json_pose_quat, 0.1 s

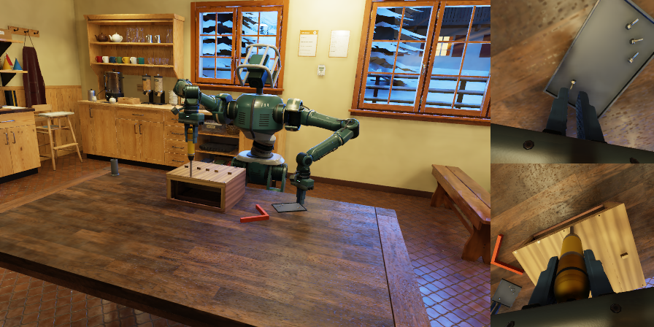R 565 -151 1083, 1 0 -100, -21 -98 0, 31. L 365 332 797, 2 1 -100, -62 -79 -2, 12. Base. Camera 1799 502 1369, -92 -29 -27, -32 95 5
{"right": {"position": [0.565, -0.151, 1.083], "rotation": [0.002, -0.994, 0.108, -0.003], "gripper": 0.031}, "left": {"position": [0.365, 0.332, 0.797], "rotation": [0.007, -0.945, 0.326, -0.010], "gripper": 0.012}, "base": [0.000, 0.000, 0.000]}

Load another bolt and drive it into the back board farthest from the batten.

{"right": {"position": [0.565, -0.151, 1.078], "rotation": [0.001, -0.994, 0.108, -0.001], "gripper": 0.000}, "left": {"position": [0.364, 0.332, 0.799], "rotation": [-0.003, -0.945, 0.326, -0.002]}}
